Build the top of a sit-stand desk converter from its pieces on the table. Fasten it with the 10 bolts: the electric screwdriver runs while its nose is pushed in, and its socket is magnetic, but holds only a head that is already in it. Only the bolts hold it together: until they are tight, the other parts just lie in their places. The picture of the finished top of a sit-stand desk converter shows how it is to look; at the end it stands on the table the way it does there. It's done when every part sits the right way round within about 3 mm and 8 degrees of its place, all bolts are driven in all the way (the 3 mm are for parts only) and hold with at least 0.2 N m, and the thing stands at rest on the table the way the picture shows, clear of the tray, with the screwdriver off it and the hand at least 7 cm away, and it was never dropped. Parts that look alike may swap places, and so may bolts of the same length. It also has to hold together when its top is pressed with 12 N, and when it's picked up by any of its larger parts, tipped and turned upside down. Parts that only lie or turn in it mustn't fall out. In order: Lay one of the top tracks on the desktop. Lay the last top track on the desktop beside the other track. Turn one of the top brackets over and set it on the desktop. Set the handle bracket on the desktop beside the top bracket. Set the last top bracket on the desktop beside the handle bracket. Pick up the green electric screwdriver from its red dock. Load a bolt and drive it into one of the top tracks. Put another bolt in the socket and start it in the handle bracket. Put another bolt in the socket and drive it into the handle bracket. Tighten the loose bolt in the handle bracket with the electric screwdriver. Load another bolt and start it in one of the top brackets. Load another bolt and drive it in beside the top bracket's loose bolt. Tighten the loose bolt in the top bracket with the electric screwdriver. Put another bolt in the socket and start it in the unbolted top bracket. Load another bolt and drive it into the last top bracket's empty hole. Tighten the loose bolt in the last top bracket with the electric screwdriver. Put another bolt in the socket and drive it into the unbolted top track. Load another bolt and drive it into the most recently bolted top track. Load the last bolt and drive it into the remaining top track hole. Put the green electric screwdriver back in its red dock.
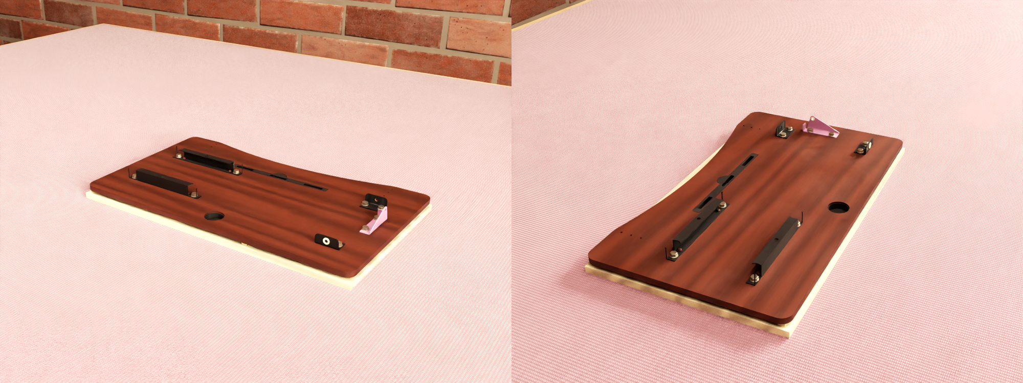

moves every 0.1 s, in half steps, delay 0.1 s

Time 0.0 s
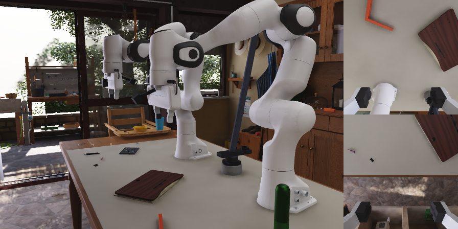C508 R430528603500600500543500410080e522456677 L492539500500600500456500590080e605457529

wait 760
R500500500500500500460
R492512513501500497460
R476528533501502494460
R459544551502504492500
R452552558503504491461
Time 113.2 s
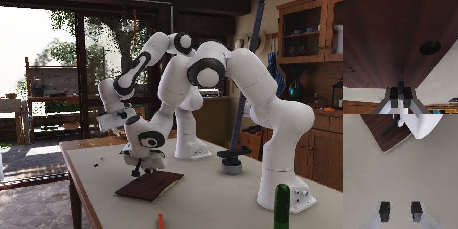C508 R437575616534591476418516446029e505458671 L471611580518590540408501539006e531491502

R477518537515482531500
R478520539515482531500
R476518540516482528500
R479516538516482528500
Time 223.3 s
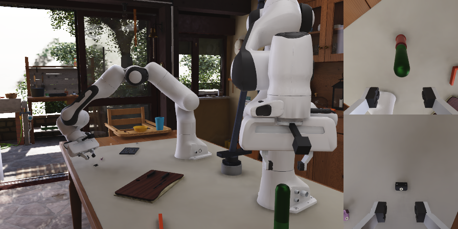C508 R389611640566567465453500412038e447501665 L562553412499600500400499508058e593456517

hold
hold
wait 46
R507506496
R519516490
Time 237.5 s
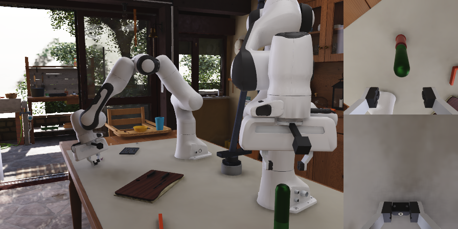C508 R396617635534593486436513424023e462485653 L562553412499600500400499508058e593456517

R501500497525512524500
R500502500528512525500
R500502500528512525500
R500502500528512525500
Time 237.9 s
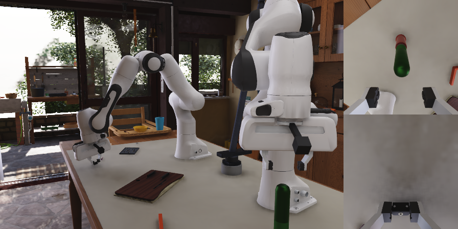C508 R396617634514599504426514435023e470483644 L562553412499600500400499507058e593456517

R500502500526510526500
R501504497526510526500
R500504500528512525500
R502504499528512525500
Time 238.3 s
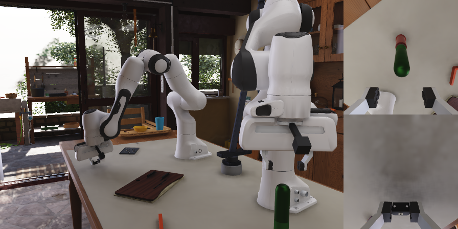C508 R396618634498598522418510444023e477485633 L562553412499600500400499507058e593456517

R500502500526510526500
R500504500525508527500
R500504500524508525500
R499504498519508521500
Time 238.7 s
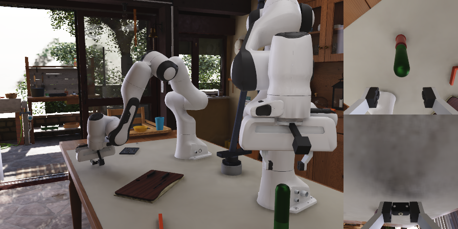C508 R396618634483590539412504452023e487492620 L562553412499600500400499508058e593456517

R499502498514506514500
R500504500507502507500
R500506500
hold
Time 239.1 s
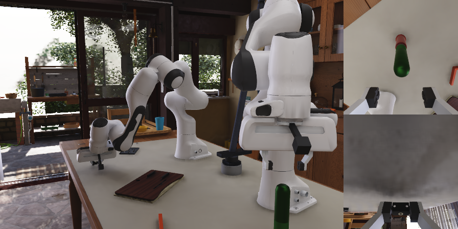C508 R396619634477585547410499456023e490496615 L562553412499600500400499508058e593456517

hold
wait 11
R500500500500500500516
hold
hold
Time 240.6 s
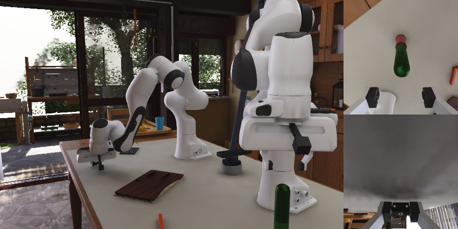C508 R396619634476585547410500456023e490496615 L562553412499600500400499508058e593456517

hold
hold
hold
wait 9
R501492494
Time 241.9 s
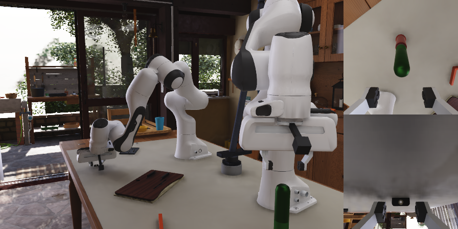C508 R396619634476585547410500456039e490496615 L562553412499600500400499508058e593456517

R505474485497500499500
R507460481491500497503
R504462492481500489500
R501472504473500484497
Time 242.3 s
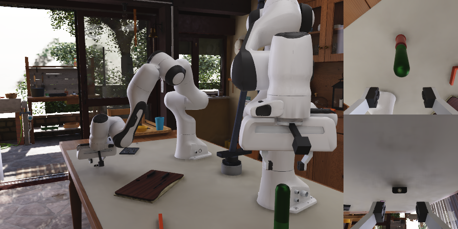C508 R397613631479589540411500455042e491489620 L562553412499600500400499508058e593456517

R497476507468500485500
R498478504467500483500
R496476508467502483500
R496476508467502483500
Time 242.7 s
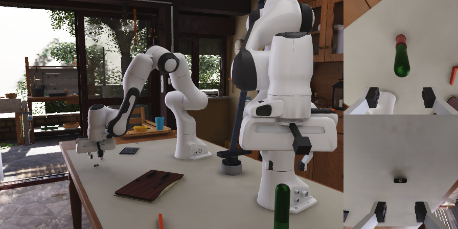C508 R397608633490598519411500455038e483478636 L562553412499600500400499508058e593456517

R497478507468502485500
R499492506472500487500
R499516503482500490500
R501530502492500496500
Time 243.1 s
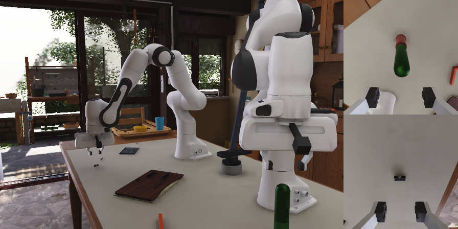C508 R396606634499600501411500455038e478475646 L562553412499600500400499508058e593456517

R501522502
hold
hold
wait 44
R500514500
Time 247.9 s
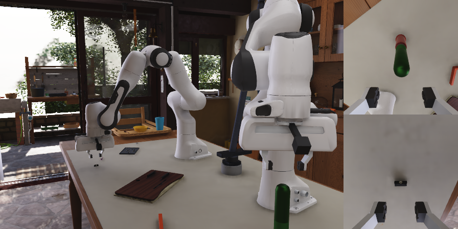C508 R396609634500600500410500456038e477476646 L562553412499600500400499508058e593456517

R500532500
R503544501499498498500
R502540499
R500530500
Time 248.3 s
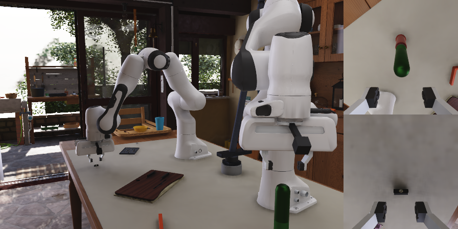C508 R396616634500600500411500455038e474480644 L562553412499600500400499508058e593456517

R499516498
R500508500
R500508500
R499508503
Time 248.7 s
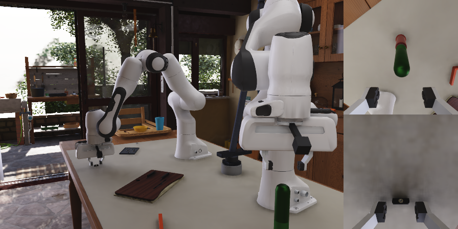C508 R396620634500600500411500455038e471483643 L562553412499600500400499508058e593456517

hold
R500502500
hold
R500502500
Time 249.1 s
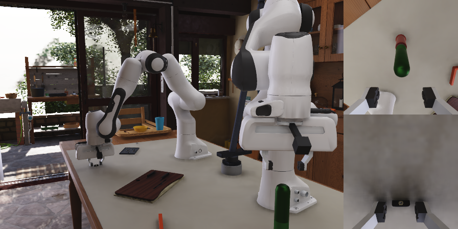C508 R396620634500600500411500455038e470483643 L562553412499600500400499508058e593456517

hold
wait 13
R500500500500500500497
hold
R500500500500500500497
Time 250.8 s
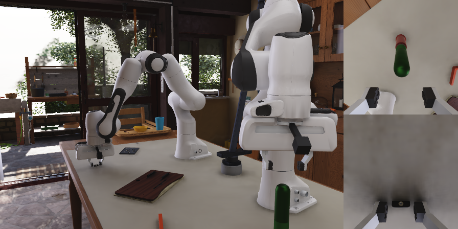C508 R396620634500600500411500455035e470483643 L562553412499600500400499508058e593456517

hold
R500500500500500500497
hold
R500500500500500500497
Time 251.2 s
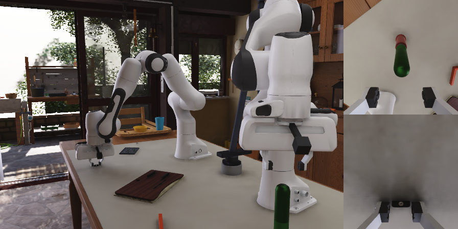C508 R396620634500600500411500455029e470483643 L562553412499600500400499508058e593456517

hold
R500500500500500500497
hold
R500500500500500500497
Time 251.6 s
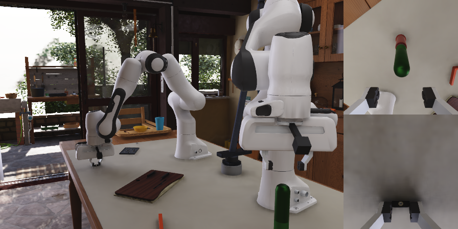C508 R396620634500600500411500455023e470483643 L562553412499600500400499508058e593456517

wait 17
R500498500
R502478496
R508456490500498500500
R522448468500494500500
R543456445500490500500
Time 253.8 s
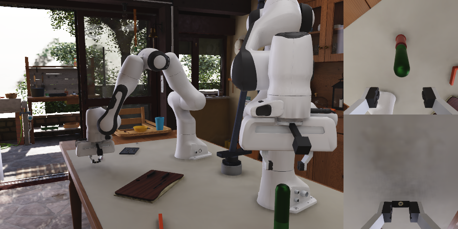C508 R397614633500600499411500454023e473480644 L562553412499600500400499508058e593456517

R554464426500486500500
R556472422502484499500
R555480420502484499500
R555486420500484500500
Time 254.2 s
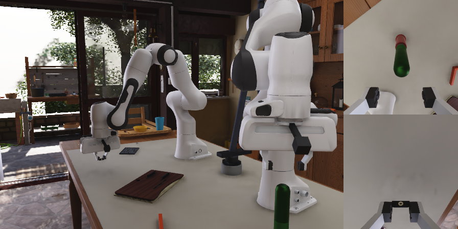C508 R409607617500600500417500445023e483474643 L562553412499600500400499508058e593456517

R557492419500484500500
R559496418499486498500
R560500420499486498500
R560500420500484500500
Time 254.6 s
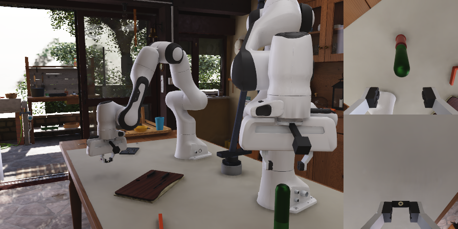C508 R421606600500600499423500436023e490472641 L562553412499600500400499508058e593456517

R559500418500484500500
R559500418499484498500
R558500421499486498500
R559500418500486500500
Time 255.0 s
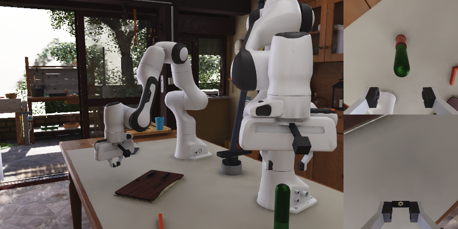C508 R436606580501600499432500427023e496473635 L562553412499600500400499508058e593456517

R558500421500484500500
R558500421499484498500
R558500421499486498500
R557500419500486500500
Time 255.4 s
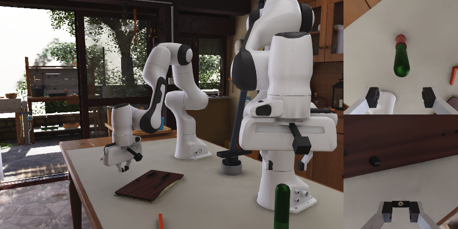C508 R448606563501600500440501420023e500475630 L562553412499600500400499508058e593456517

R559498418498484501500
R559498418497484499500
R558498421499486498500
R559500423500486500500
